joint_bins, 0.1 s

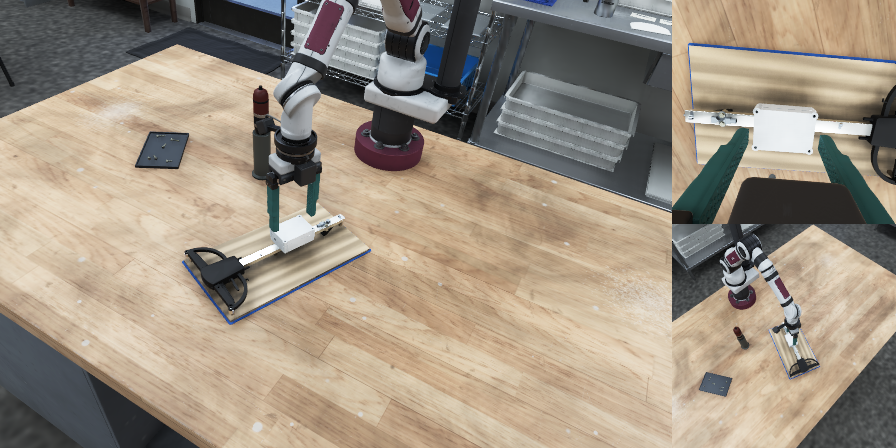R joints 0 39 96 -14 53 -82, 433 -1 847, 1 0 -100, 93 -38 1, 70. Camera 1030 378 1448, -68 -33 -66, -50 86 8

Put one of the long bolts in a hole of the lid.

133 123 130 127 132 141 205
